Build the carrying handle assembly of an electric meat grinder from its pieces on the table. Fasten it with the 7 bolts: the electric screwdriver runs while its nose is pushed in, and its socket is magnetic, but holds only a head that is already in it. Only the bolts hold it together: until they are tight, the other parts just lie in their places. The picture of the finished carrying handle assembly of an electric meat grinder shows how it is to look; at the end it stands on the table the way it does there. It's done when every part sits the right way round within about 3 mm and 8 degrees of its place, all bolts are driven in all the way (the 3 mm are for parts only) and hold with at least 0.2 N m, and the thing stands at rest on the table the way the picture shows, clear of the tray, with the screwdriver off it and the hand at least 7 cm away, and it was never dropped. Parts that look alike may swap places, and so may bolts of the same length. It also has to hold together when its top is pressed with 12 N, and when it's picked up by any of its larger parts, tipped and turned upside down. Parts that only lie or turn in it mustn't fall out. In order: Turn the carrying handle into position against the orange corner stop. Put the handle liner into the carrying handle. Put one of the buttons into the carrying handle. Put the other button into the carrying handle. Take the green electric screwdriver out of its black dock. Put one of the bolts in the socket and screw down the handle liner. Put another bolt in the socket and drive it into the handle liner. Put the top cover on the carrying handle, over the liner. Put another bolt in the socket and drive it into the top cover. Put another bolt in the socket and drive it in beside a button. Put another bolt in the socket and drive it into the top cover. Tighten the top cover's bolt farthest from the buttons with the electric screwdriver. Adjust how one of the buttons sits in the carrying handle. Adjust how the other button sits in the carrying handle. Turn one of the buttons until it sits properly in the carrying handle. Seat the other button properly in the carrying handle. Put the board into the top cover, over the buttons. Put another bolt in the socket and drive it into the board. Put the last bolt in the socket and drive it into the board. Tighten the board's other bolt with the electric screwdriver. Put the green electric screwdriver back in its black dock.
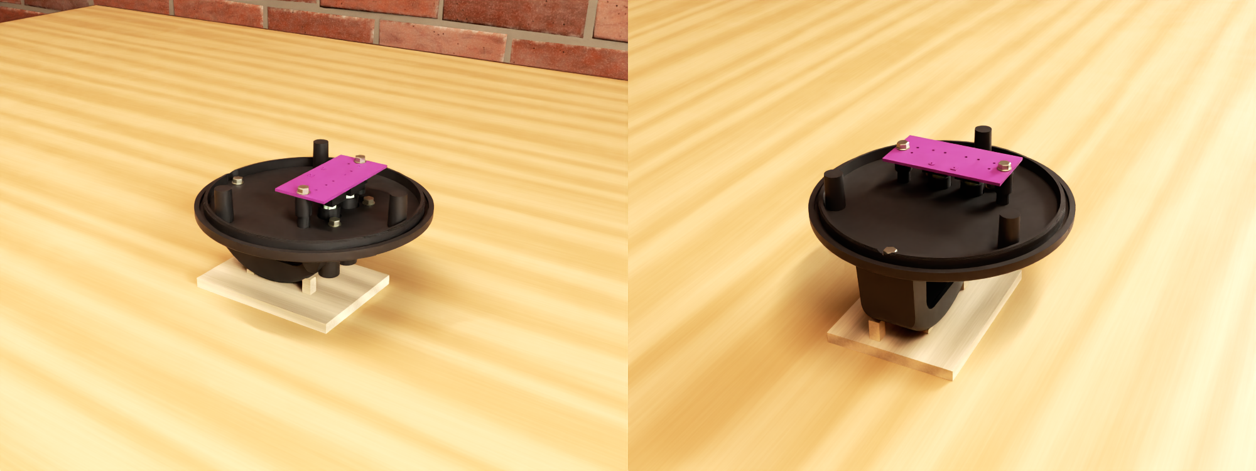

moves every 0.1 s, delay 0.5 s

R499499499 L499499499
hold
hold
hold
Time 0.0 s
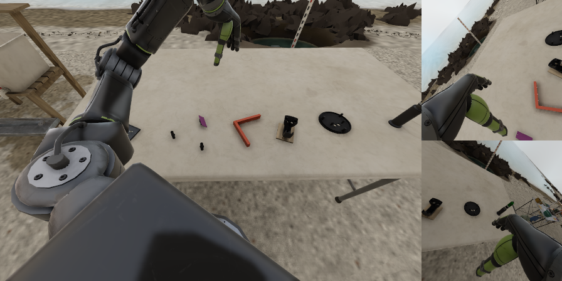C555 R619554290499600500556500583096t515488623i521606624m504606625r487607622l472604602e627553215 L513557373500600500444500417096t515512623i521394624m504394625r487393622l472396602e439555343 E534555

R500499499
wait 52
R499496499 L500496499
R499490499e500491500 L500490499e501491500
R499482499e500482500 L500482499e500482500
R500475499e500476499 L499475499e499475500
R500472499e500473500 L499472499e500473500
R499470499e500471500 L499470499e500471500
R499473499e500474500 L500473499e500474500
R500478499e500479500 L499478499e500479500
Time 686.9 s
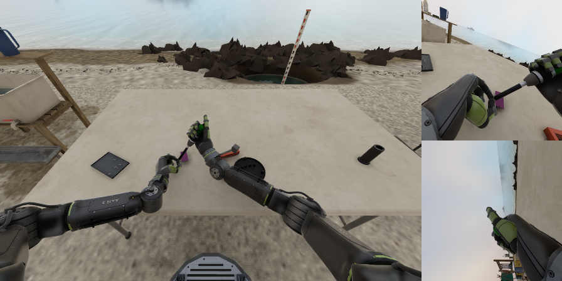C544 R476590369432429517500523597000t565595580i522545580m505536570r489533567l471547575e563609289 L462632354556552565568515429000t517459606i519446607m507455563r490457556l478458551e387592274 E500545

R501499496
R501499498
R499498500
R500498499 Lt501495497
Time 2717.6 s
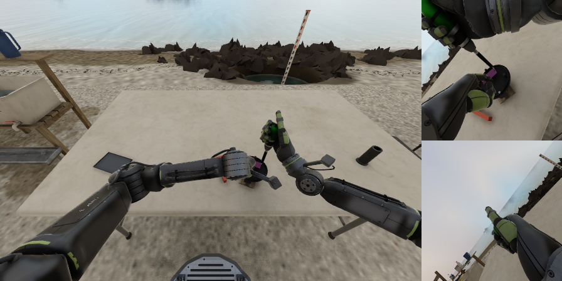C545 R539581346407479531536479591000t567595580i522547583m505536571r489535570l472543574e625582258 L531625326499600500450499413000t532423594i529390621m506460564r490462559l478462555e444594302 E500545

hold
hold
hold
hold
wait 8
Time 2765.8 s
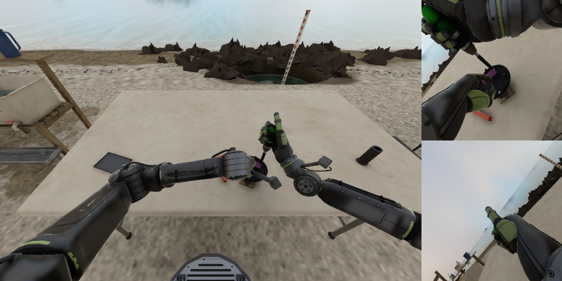C545 R538582346407479531536479591000t567595580i522547583m505536571r489535570l472543574e624583258 L531625326499600500450499413000t532423594i529390621m506460564r490462559l478462555e444594302 E500545

hold
R499500499
hold
R499500498
R498500498
R499498499
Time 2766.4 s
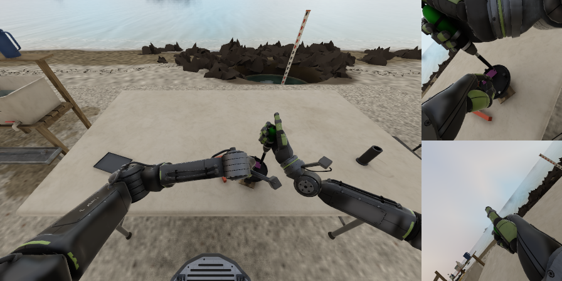C545 R538582346407479531536479591000t567595580i522547583m505536571r489535570l472543574e624583258 L531625326499600500450499413000t532423594i529390621m506460564r490462559l478462555e444594302 E500545

hold
hold
hold
R498498499
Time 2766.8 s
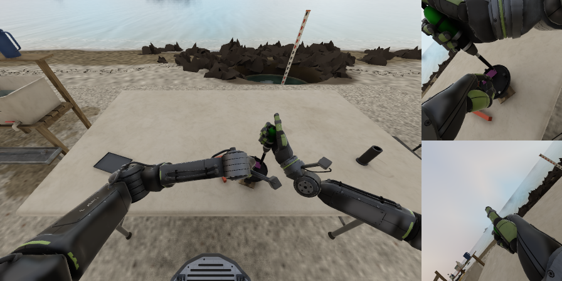C545 R538583345407479531536479591000t567595580i522547583m505536571r489535570l472543574e624584258 L531625326499600500450499413000t532423594i529390621m506460564r490462559l478462555e444594302 E500545

hold
hold
R499497499
hold
R499497498
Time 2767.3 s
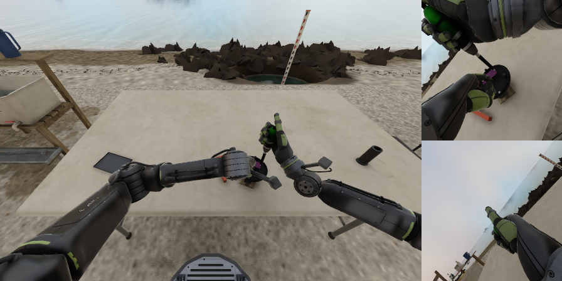C545 R538583345407479531536479591000t567595580i522547583m505536571r489535570l472543574e624583258 L531625326499600500450499413000t532423594i529390621m506460564r490462559l478462555e444594302 E500545

hold
R499498499
hold
hold
hold
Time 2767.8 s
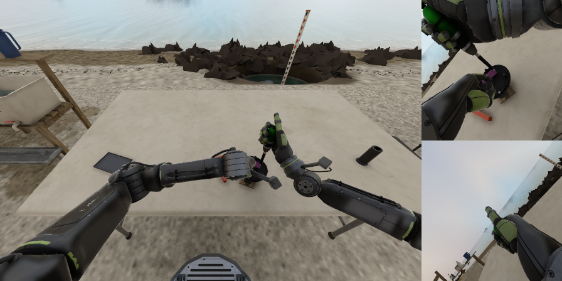C545 R538582346407479531536479591000t567595580i522547583m505536571r489535570l472543574e624583258 L531625326499600500450499413000t532423594i529390621m506460564r490462559l478462555e444594302 E500545

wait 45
R500499499
R500500499
hold
hold
R498499499
R498500499
hold
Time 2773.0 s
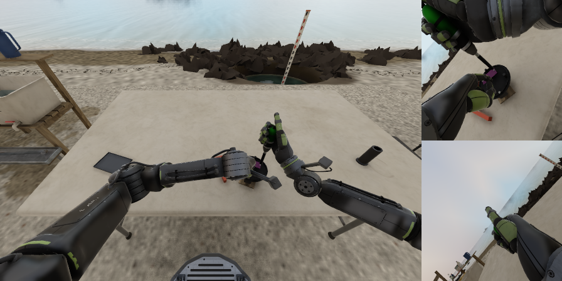C545 R538582345407479531536479591000t567595580i522547583m505536571r489535570l472543574e624583258 L531625326499600500450499413000t532423594i529390621m506460564r490462559l478462555e444594302 E500545

R499498499
hold
hold
hold
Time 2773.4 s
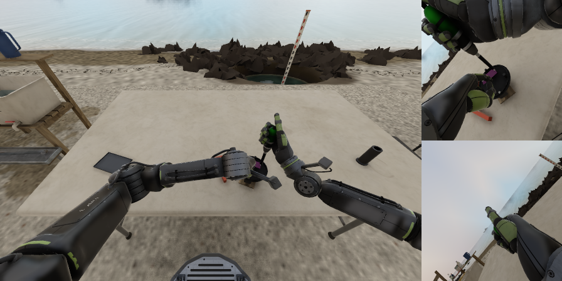C545 R538583345407479531536479591000t567595580i522547583m505536571r489535570l472543574e624584258 L531625326499600500450499413000t532423594i529390621m506460564r490462559l478462555e444594302 E500545

hold
hold
hold
R499497499
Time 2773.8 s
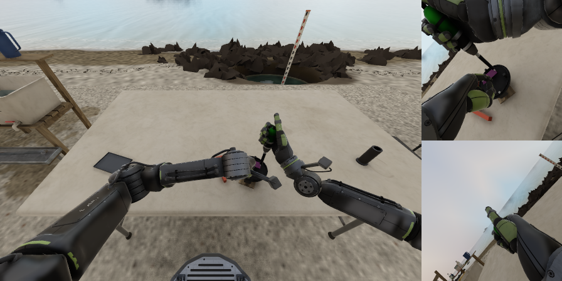C545 R538583346407479531536479591000t567595580i522547583m505536571r489535570l472543574e624583258 L531625327499600500450499413000t532423594i529390621m506460564r490462559l478462555e444594302 E500545

R499496499
hold
hold
hold
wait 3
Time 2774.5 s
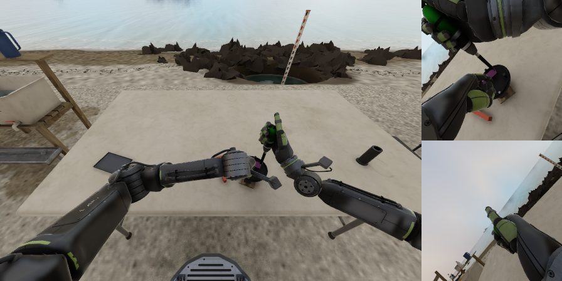C545 R538582345407479531536479591000t567595580i522547583m505536571r489535570l472543574e624583258 L531625326499600500450499413000t532423594i529390621m506460564r490462559l478462555e444594302 E500545

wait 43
R498499500
hold
hold
hold
R499499499
hold
R499500499
hold
R499500498
hold
R499498499
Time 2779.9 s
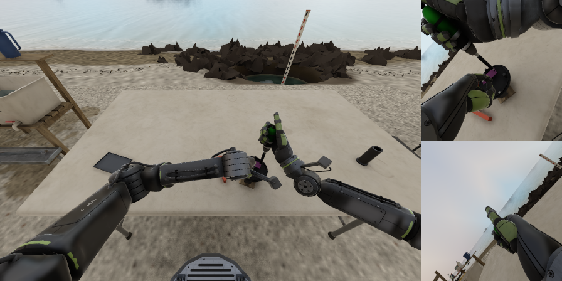C545 R538582346407479531536479591000t567595580i522547583m505536571r489535570l472543574e624584258 L531625326499600500450499413000t532423594i529390621m506460564r490462559l478462555e444594302 E500545

hold
hold
hold
hold
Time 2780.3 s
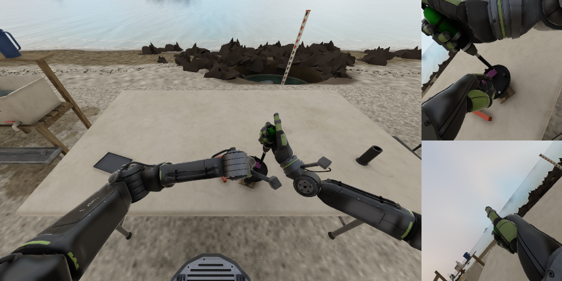C545 R538583346407479531536479591000t567595580i522547583m505536571r489535570l472543574e624584258 L531625326499600500450499413000t532423594i529390621m506460564r490462559l478462555e444594302 E500545

hold
hold
R498497499
R498496498
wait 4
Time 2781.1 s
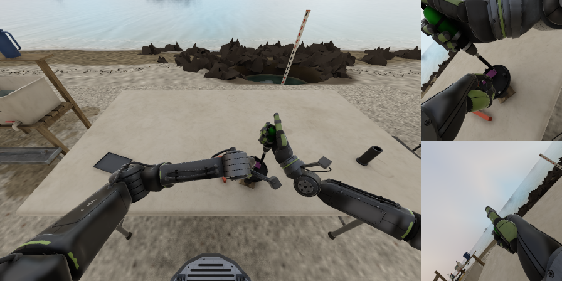C545 R538583346407479531536479591000t567595580i522547583m505536571r489535570l472543574e624584258 L531625326499600500450499413000t532423594i529390621m506460564r490462559l478462555e444594302 E500545

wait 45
R499498500
hold
R498499500
hold
R499500499
hold
R499500498
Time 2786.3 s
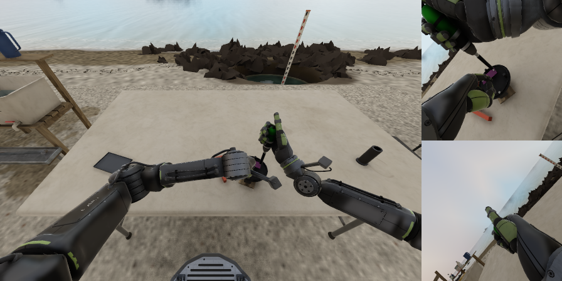C545 R538582346407479531536479591000t567595580i522547583m505536571r489535570l472543574e624584258 L531625326499600500450499413000t532423594i529390621m506460564r490462559l478462555e444594302 E500545

R499500498
R499500499
R499501499
R499498499
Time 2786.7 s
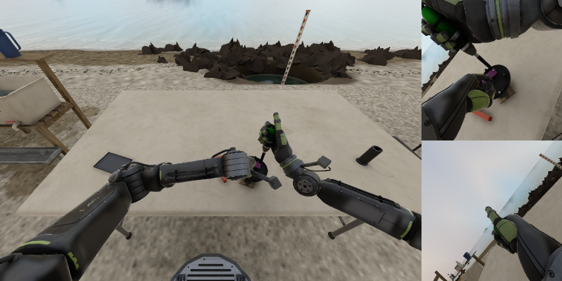C545 R537582346407479531536479591000t567595580i522547583m505536571r489535570l472543574e624584258 L531625326499600500450499413000t532423594i529390621m506460564r490462559l478462555e444594302 E500545

R499498499
hold
hold
hold
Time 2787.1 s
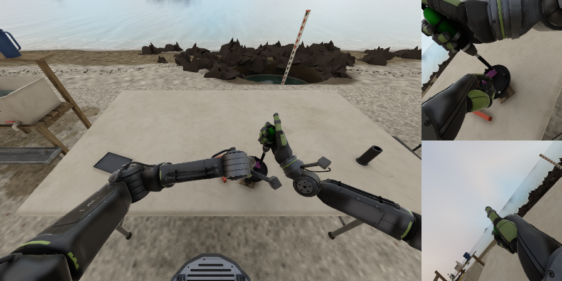C545 R537583346407479531536479591000t567595580i522547583m505536571r489535570l472543574e624584258 L531625326499600500450500413000t532423594i529390621m506460564r490462559l478462555e444594302 E500545

hold
hold
R499496499
hold
R499496499
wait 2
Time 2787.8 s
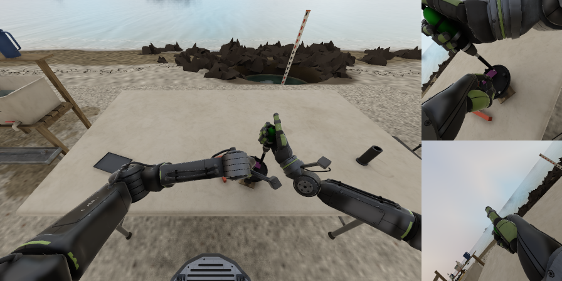C545 R537583346407479531536479591000t567595580i522547583m505536571r489535570l472543574e624584258 L531625326499600500450499413000t532423594i529390621m506460564r490462559l478462555e444594302 E500545

hold
hold
hold
hold
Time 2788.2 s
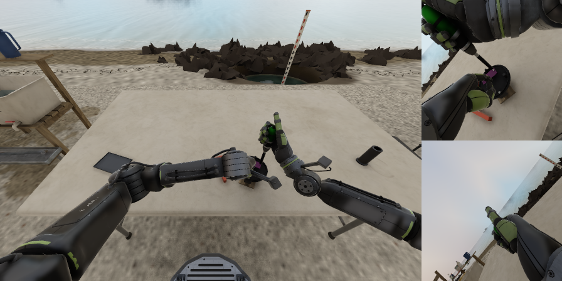C545 R538582346407479531536479591000t567595580i522547583m505536571r489535570l472543574e624584258 L531625326499600500450499413000t532423594i529390621m506460564r490462559l478462555e444594302 E500545

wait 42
R498499499
hold
hold
R499499499
R499500499
hold
hold
R499499499
R499500499
hold
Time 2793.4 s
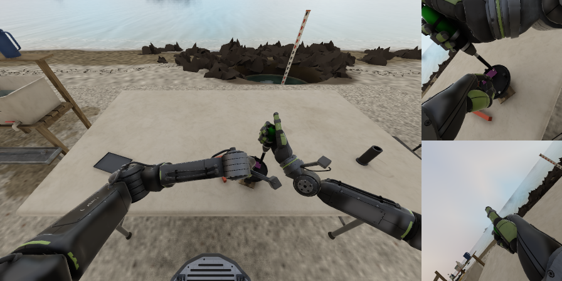C545 R537582346407479531536479591000t567595580i522547583m505536571r489535570l472543574e624584258 L531625326499600500450499413000t532423594i529390621m506460564r490462559l478462555e444594302 E500545

R499498499
hold
hold
hold
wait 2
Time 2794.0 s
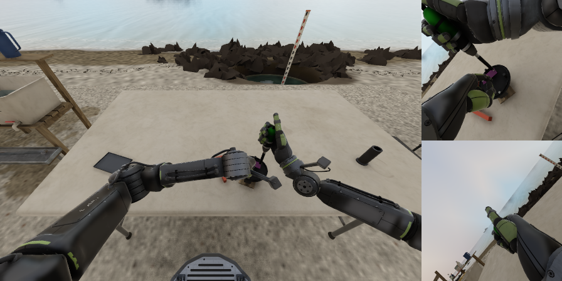C545 R537583346407479531536479591000t567595580i522547583m505536571r489535570l472543574e624584258 L531625326499600500450499413000t532423594i529390621m506460564r490462559l478462555e444594302 E500545

hold
R499497498
R499496498
hold
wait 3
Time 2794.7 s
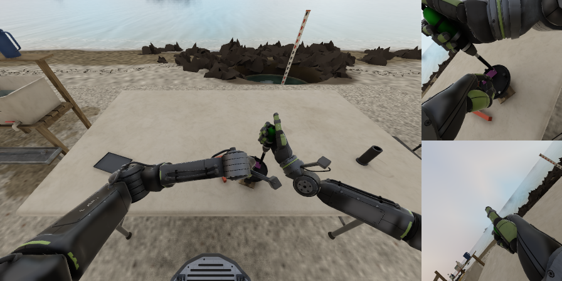C545 R537582346407479531536479591000t567595580i522547583m505536571r489535570l472543574e624584258 L531625326499600500450499413000t532423594i529390621m506460564r490462559l478462555e444594302 E500545

hold
hold
R499498499
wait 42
R499498498
hold
hold
R499499499
R499500499
hold
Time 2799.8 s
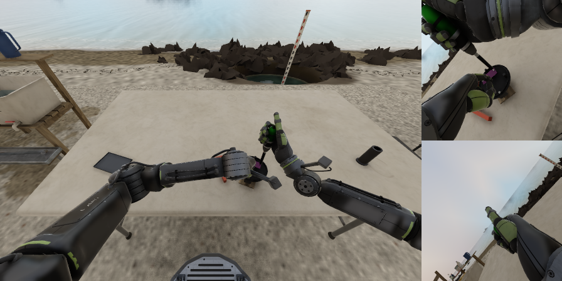C545 R537582346407479531536479591000t567595580i522547583m505536571r489535570l472543574e624584258 L531625326499600500450499413000t532423594i529390621m506460564r490462559l478462555e444594302 E500545

R498500498
R498500498
R499500499
R499500500
R499500500
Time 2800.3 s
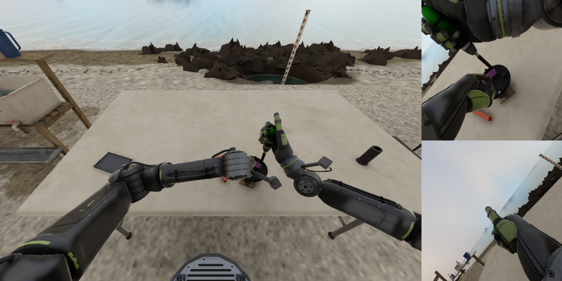C545 R538582345407479531536479591000t567595580i522547583m505536571r489535570l472543574e624584258 L531625326499600500450499413000t532423594i529390621m506460564r490462559l478462555e444594302 E500545

R499500499
hold
hold
R499499499
